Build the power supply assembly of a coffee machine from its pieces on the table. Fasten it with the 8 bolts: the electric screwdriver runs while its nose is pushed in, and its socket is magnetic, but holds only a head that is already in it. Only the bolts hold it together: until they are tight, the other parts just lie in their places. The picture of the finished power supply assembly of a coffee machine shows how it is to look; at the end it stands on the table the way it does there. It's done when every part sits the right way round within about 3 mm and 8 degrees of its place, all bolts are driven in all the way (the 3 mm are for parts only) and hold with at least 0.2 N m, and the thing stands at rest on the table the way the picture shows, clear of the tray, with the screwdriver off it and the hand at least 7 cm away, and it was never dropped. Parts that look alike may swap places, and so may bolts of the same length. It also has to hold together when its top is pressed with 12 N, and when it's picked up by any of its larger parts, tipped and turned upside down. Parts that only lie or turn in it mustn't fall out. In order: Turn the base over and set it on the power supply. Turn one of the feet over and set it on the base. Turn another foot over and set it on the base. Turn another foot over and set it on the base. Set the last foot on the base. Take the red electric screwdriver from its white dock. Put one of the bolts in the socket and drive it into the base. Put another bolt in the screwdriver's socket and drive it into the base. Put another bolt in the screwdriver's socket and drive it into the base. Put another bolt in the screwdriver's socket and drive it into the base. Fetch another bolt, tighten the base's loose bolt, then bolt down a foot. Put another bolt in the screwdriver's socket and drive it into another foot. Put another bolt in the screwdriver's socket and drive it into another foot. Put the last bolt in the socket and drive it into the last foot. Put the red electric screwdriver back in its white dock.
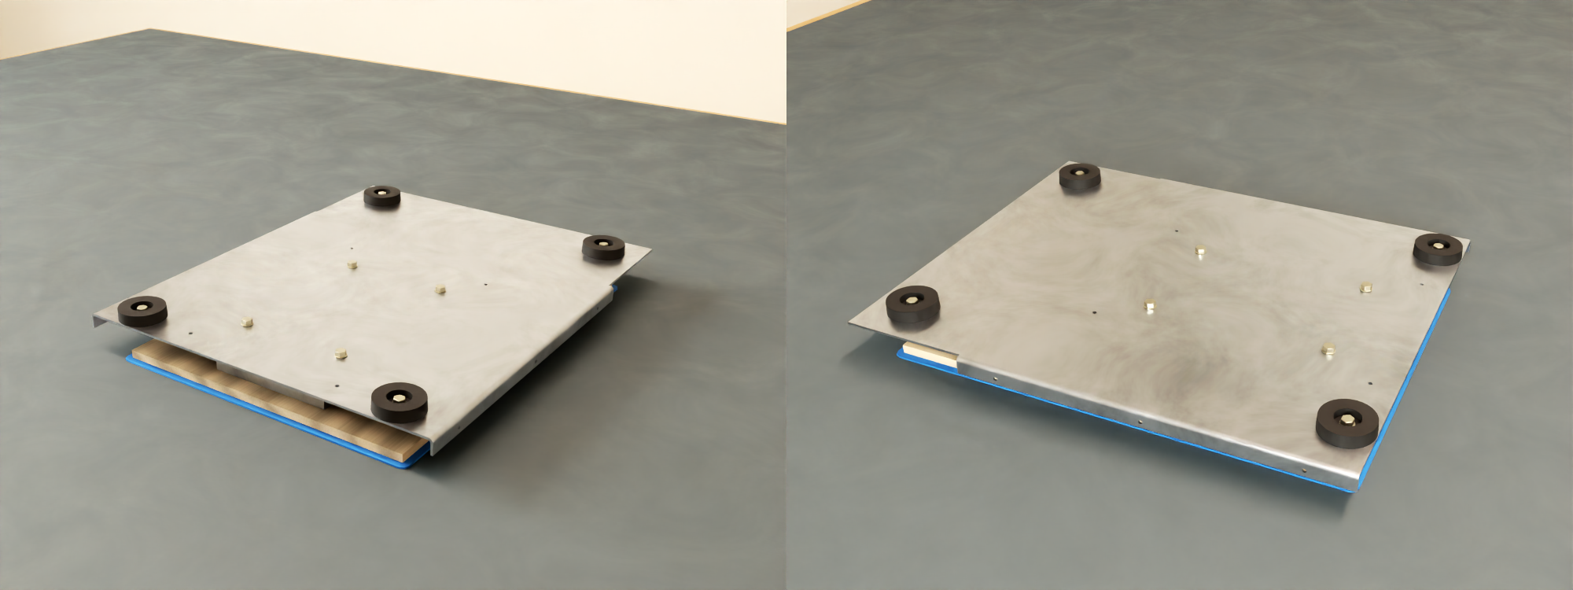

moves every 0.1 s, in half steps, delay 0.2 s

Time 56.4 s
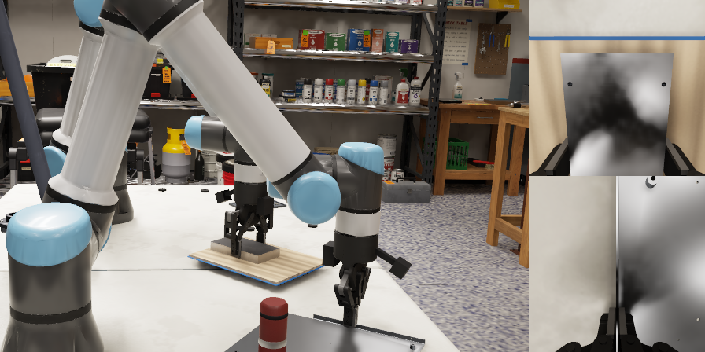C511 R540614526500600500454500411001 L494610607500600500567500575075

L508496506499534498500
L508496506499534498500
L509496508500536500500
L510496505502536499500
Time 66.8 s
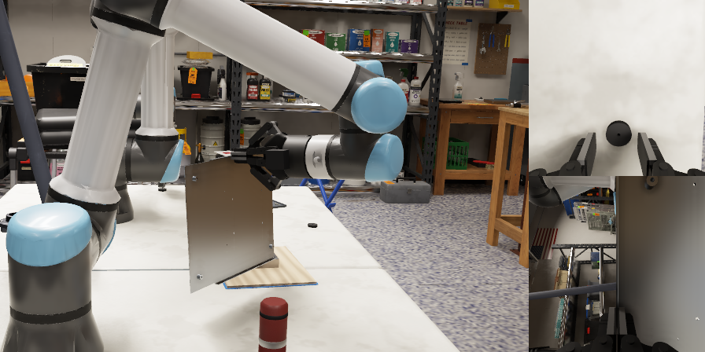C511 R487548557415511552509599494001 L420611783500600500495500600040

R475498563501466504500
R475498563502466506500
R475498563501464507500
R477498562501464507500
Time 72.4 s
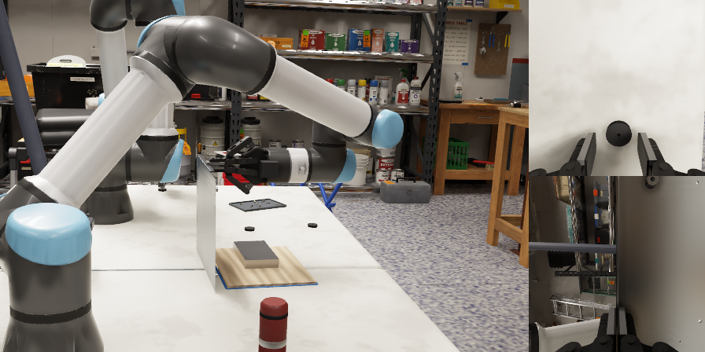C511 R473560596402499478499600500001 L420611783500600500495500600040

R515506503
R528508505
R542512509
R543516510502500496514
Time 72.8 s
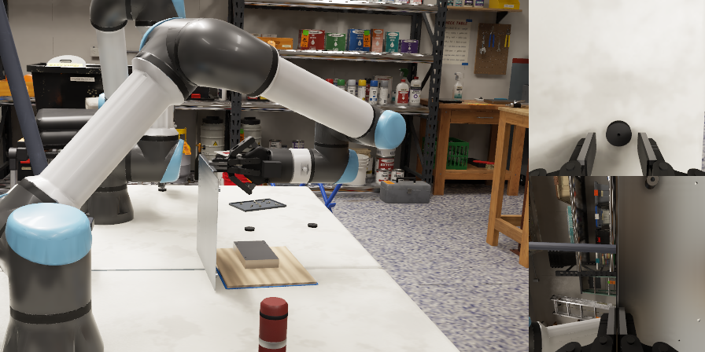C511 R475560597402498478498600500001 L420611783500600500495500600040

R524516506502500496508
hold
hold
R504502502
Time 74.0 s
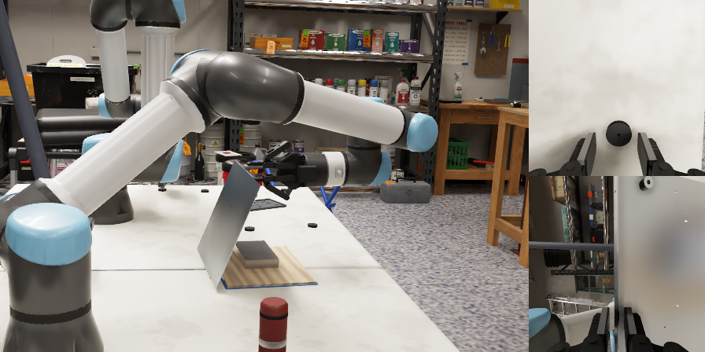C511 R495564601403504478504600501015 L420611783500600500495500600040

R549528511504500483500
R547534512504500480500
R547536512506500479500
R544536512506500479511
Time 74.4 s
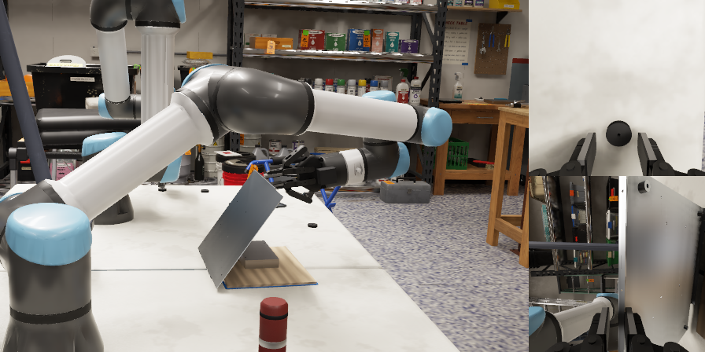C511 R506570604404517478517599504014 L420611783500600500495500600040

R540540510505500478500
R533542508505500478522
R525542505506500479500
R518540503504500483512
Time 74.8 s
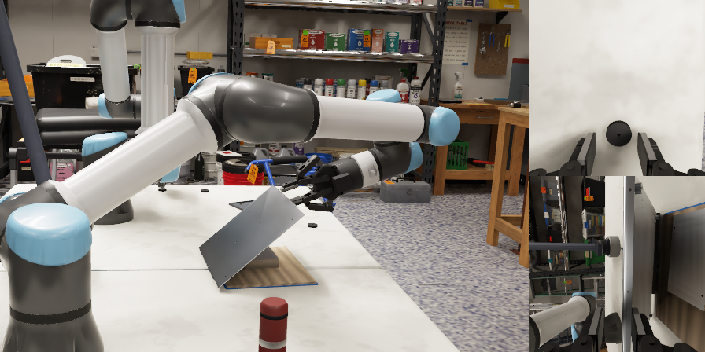C511 R515579606408533479532594508034 L420611783500600500495500600040

R513536502504500486500
R508534503502500490510
R505530503
R504526502500500497503
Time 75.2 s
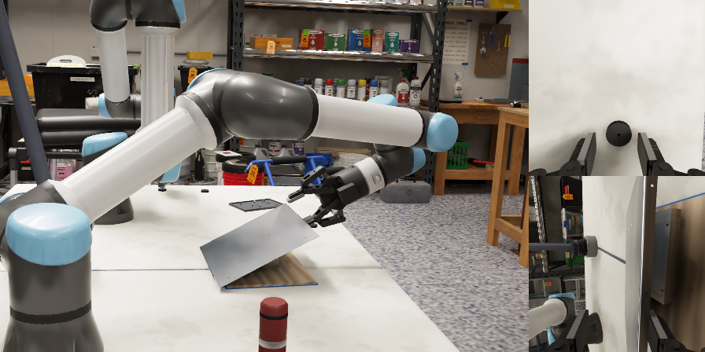C511 R519587607412544480543590510061 L420611783500600500495500600040

R503518500
R503510500
hold
hold
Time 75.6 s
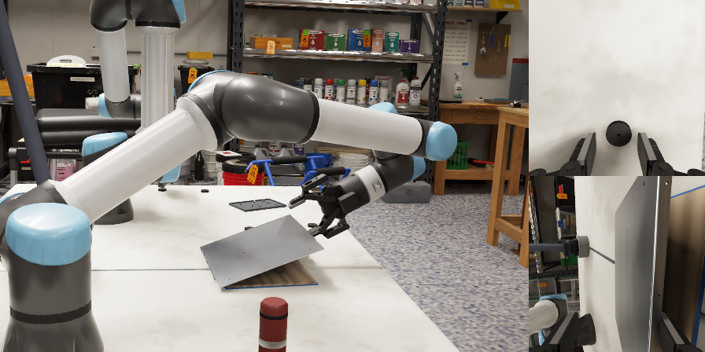C511 R520592607413545480544589510071 L420611783500600500495500600040

hold
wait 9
R500502500
R503506500
R504510499
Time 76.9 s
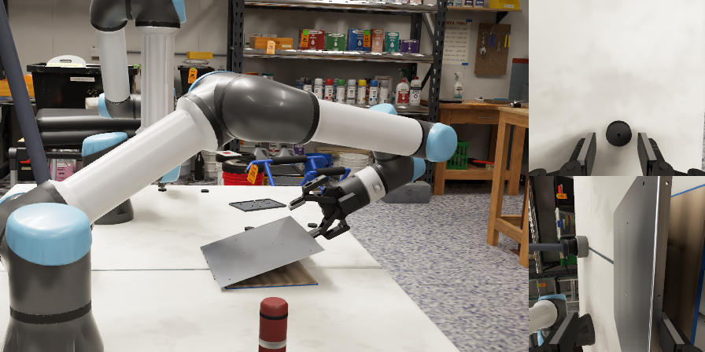C511 R520593607413546480544589510071 L420611783500600500495500600040

R506512498
R504514499
R504516499
R503516500
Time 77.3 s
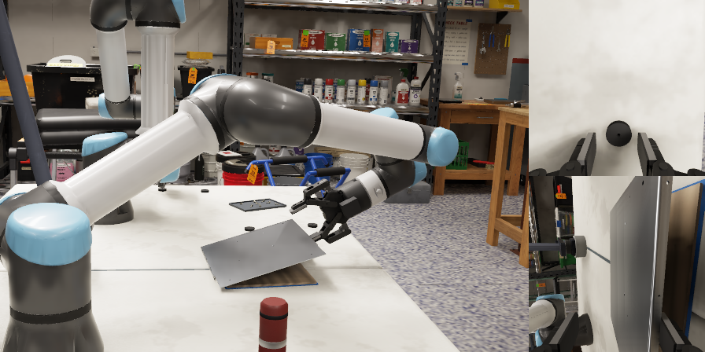C511 R521595607413546480544589510071 L420611783500600500495500600040

R503516500
R501514502
R501514502
R500514503
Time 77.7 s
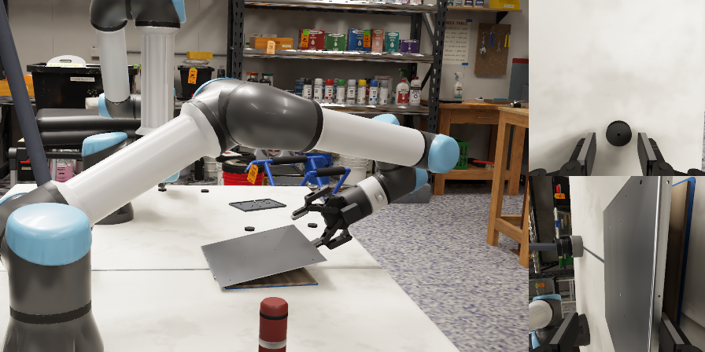C511 R522599607413546480544589510071 L420611783500600500495500600040

R500516503
R501514502
R503514500
R504512502
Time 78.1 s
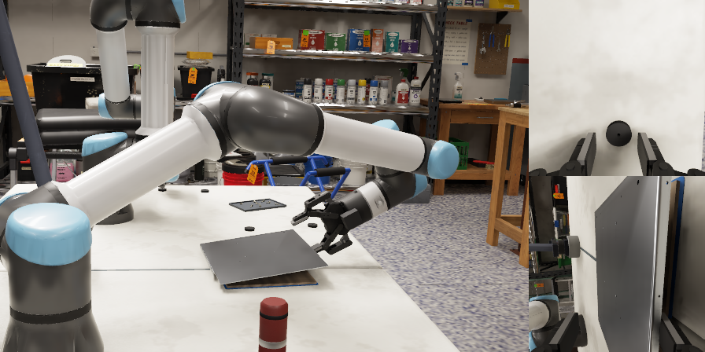C511 R522602607413546480544589510071 L420611783500600500495500600040

R504512502
R504510502
R503508500
R503506500
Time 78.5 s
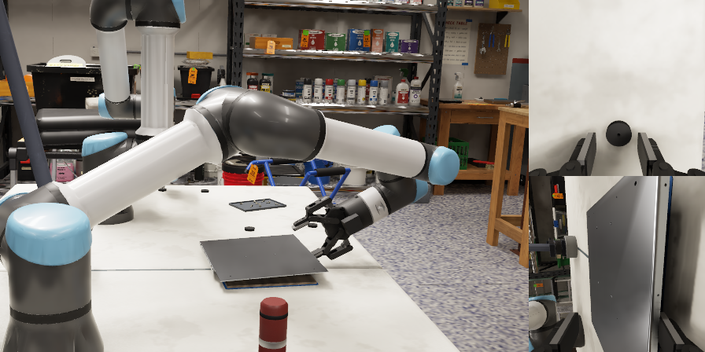C511 R523605608413545480544589510070 L420611783500600500495500600040

R503504500
R507502502
R513500502
R513496502
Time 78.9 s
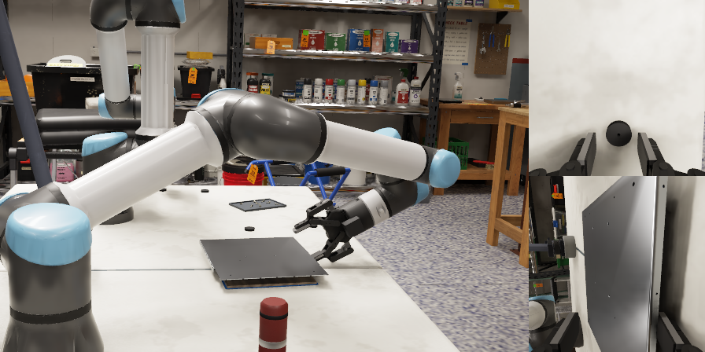C511 R524606608413545480544589510070 L420611783500600500495500600040

R510490502
R507490502
hold
hold
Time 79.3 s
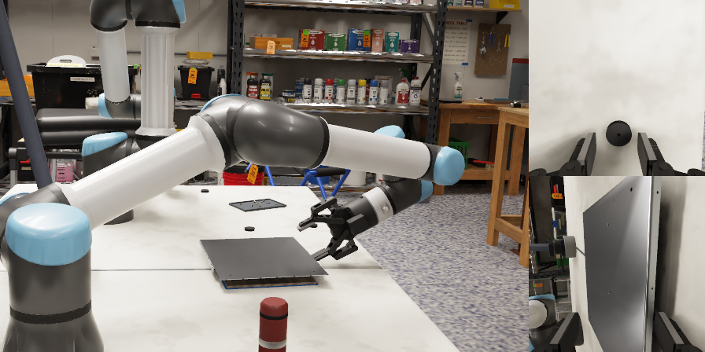C511 R526605608413546480545589510070 L420611783500600500495500600040

hold
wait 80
R500492500 L498502501
R500474500 L500508503
R502454499497504503474 L501514504
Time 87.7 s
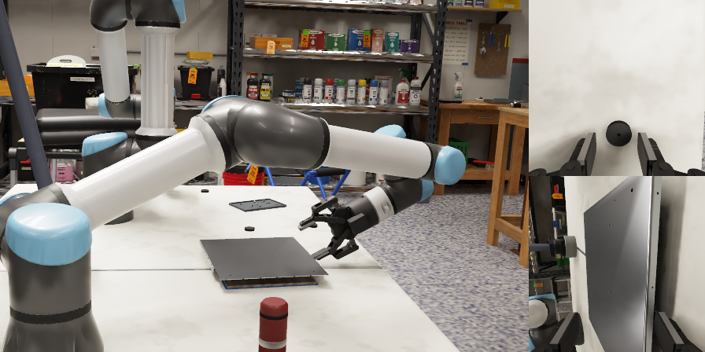C511 R526604608413546480544589510070 L420611783500600500495500600040

R505442493491512511500 L503514503
R510442487484524522500 L501512502
R511458482478534530500 L500510500
R511474480475540535500
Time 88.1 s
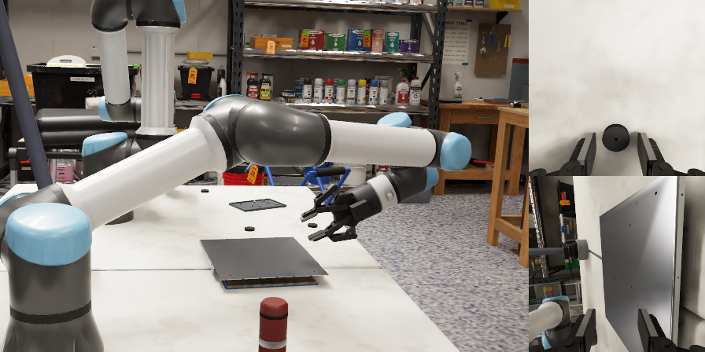C511 R527594607410541483541591504045 L420613784500600500495500600040

R511480480474542538500 L500502500
R513480478474544538500 L500500500500500500476
R514480480475542535500
R516478478475542535500
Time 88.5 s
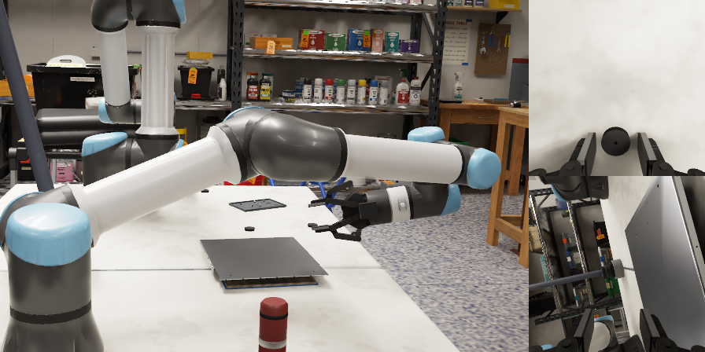C511 R529588603402516506514596478044 L420615784500600500495500600040

R514480480473542536500
R514482480473542533500 L500494500
R514482480473542533500 L500474500
R514480480473542533500 L506452498
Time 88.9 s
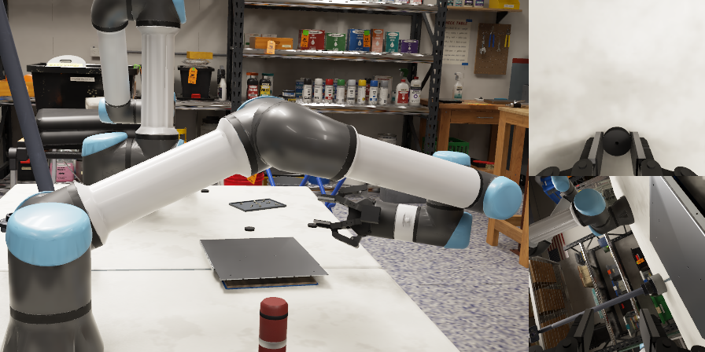C511 R532583599407495535480590460044 L420614784500600500495500600026

R508482485476538531500 L519432489497500497500
R499484496481530524500 L541430478495500494500
R484490512489516512500 L568448463489500491500
R479492518 L586468450487500488500
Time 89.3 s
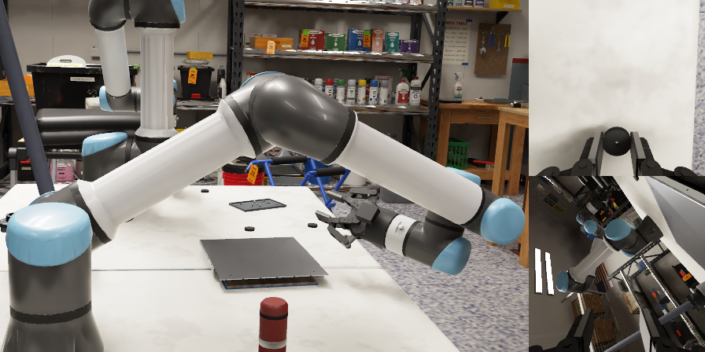C511 R534579596424483562448573456044 L423603782501600500495500600026

R486496512 L593478446485500486500
R497500503500500500500 L595478445487500485500
L594480440486500483500
R500500500 L588480437486500483500
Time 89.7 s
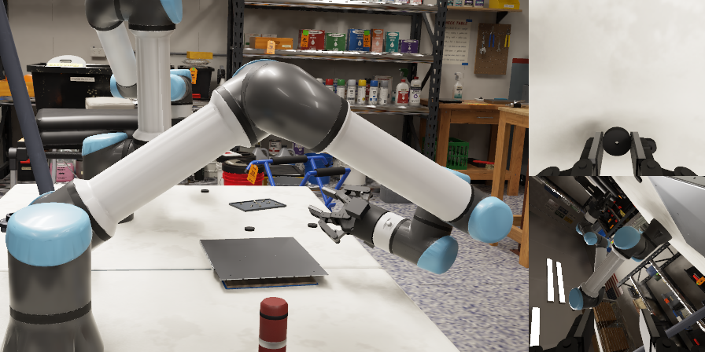C511 R531578598427483566443570456044 L442596771509599492495509599026

L586480434486500483500
L583480434484500482500
L584480433483500483500
L583480431484500485500
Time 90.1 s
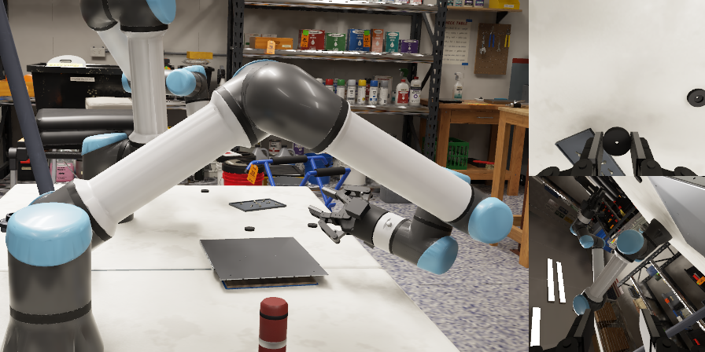C511 R531578598427482566443570456044 L460592758520596482497519598026

L582482427486500483500
L578484422484500482500
L574484418483500480500
L570484413484500482500
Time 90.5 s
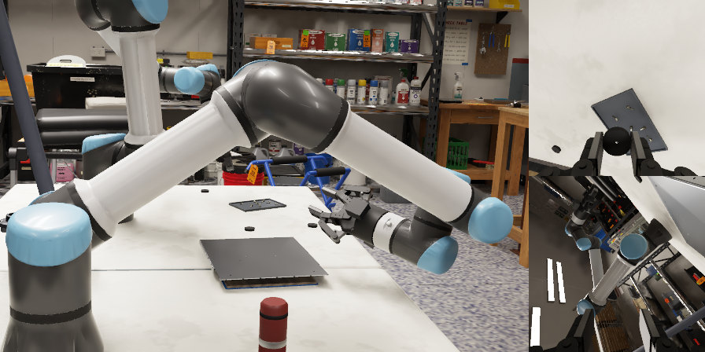C511 R531578598427482566443570456044 L478588742530591473499529596026

L568482413484500482500
L565484413484500482500
L563484411483500483500
L559486409484500482500
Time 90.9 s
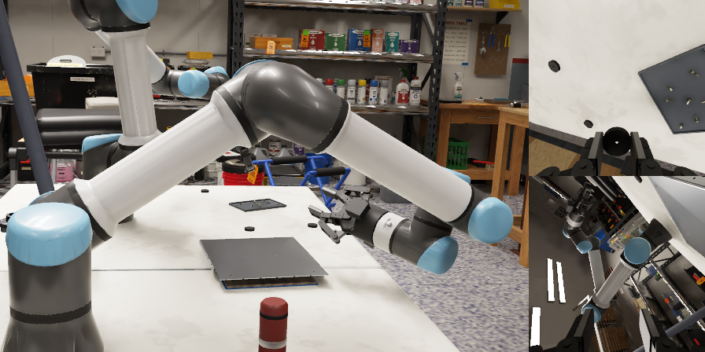C511 R531578598427482566443570456044 L493584724541584463504539592026

L553486405484500482500
L550488399483500480500
L546488400483500480500
L545490398483500483500
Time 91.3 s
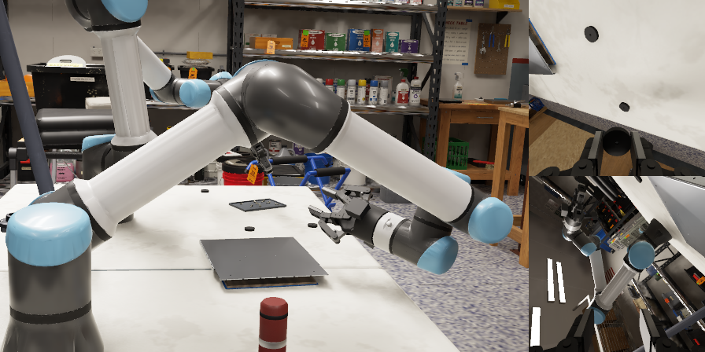C511 R531578598427482566443570456044 L505581704550574455509548588026

L542492398483500483500
L539492398484500482500
L531492395483500480500
L525494394484502482500
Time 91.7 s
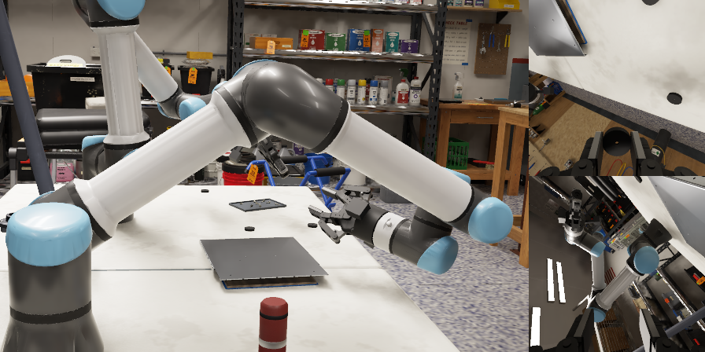C511 R531578598427483566443570456044 L515579682558563448514555582026

L521496392483502483500
L520496391483502483500
L515498392484502482500
L511498390484502482500
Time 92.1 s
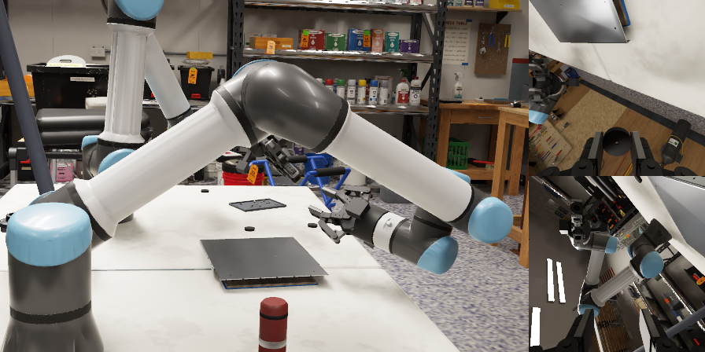C511 R531578598427483566443570456044 L520577660564550442521561576026

L508498390483502483500
L505500390483502483500
L501500391483502483500
L498500391484500485500
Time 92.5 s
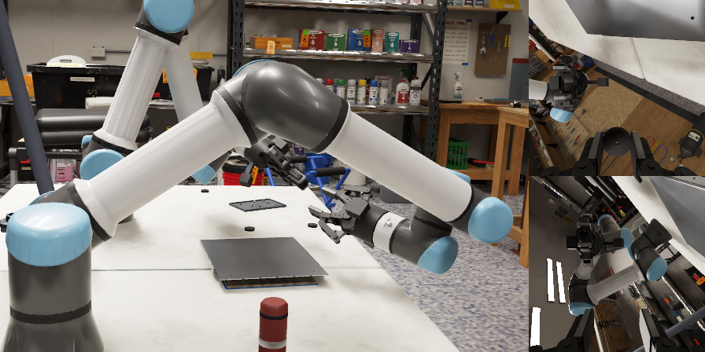C511 R531578598427483566443570456044 L523576636569537438528566570026

L497502395487500485500
L497502410488500486500
L498502433491500489500
L498502457495500494500
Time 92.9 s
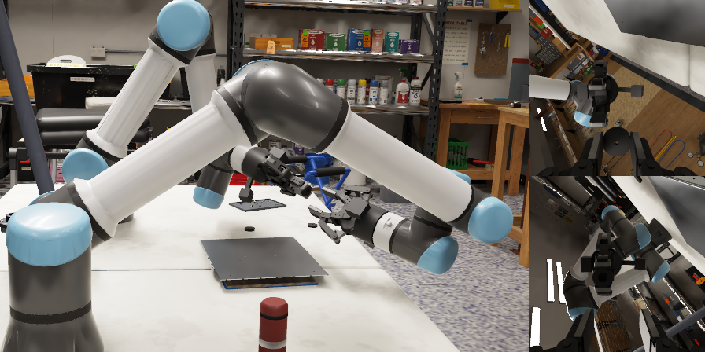C511 R531578598427483566443570456044 L523576614572523435536569563026

L499502480
L500500494499500498500
hold
hold
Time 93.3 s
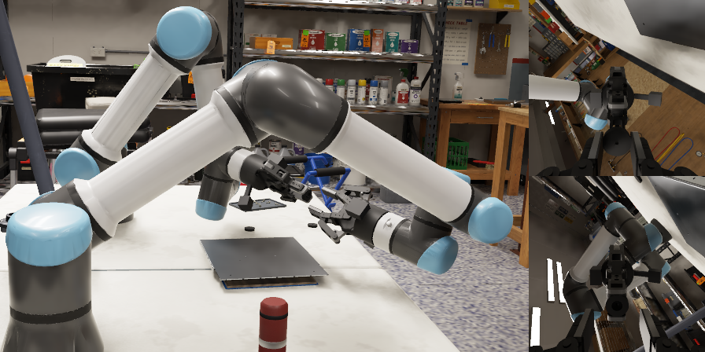C511 R531578598427483566443570456044 L523576606573518434538570561026

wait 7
R494498505
R483496514
R477494520
R479494518
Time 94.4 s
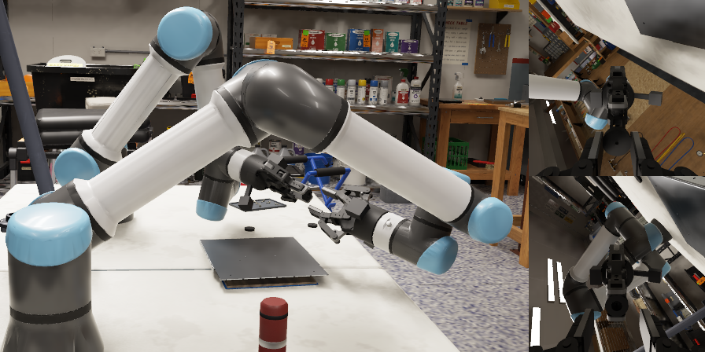C511 R531578599427482566443570456044 L523576606573517434538570561026

R484496512
hold
hold
R500500500500500500472
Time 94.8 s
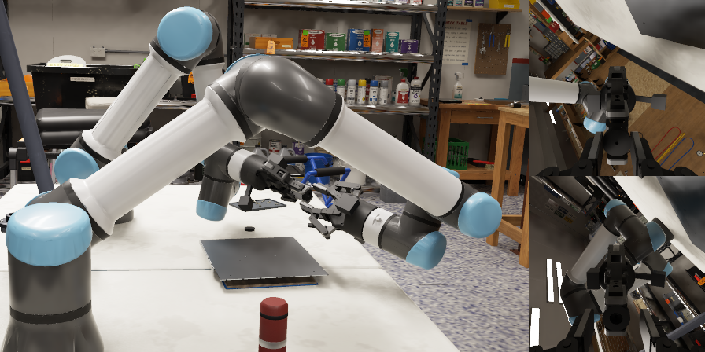C511 R526577602427482566443570456044 L523576606573517434538570561026

hold
hold
hold
hold
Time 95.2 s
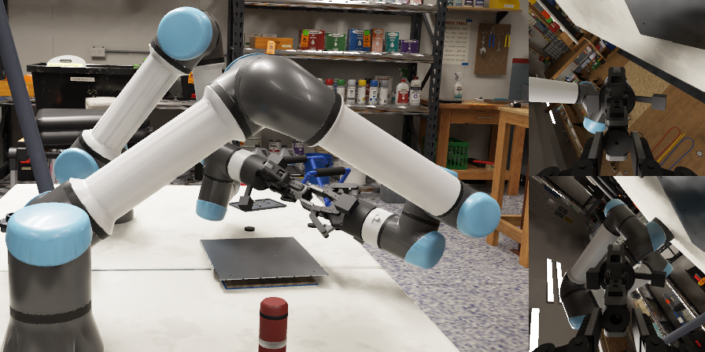C511 R526577602427482566443570456026 L522576606573518434538570561026

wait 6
L500500500500500500515
L500500500500500500514
hold
hold
